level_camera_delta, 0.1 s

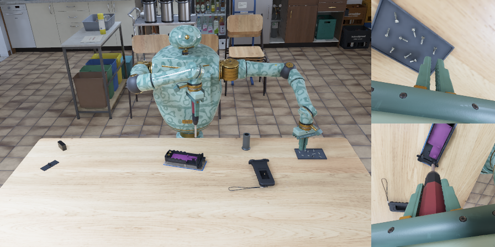R 15 775 1511, -1 100 1, -36 -1 93, 30. L 572 1028 1555, 0 100 -1, -95 0 -32, 10. Base. Camera 1078, -2 48 87, 100 4 0

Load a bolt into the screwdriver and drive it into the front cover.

R500499500500500500470 L500505500 B500500500
